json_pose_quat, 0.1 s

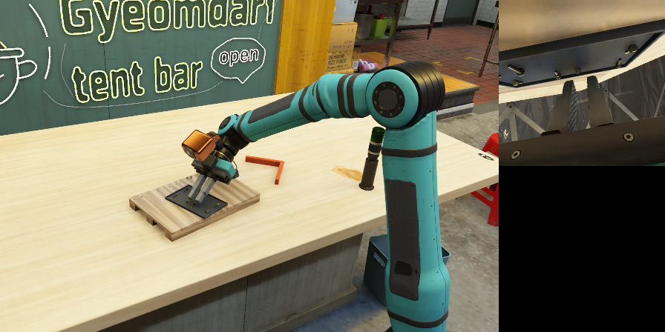R 644 229 58, -29 76 -57, -93 -36 0, 14. Base. Camera -257 784 725, 68 -56 -47, -60 -80 7
{"arm": {"position": [0.644, 0.229, 0.058], "rotation": [0.262, -0.733, 0.500, 0.380], "gripper": 0.014}, "base": [0.000, 0.000, 0.000]}

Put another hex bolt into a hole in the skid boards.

{"arm": {"position": [0.644, 0.230, 0.048]}}
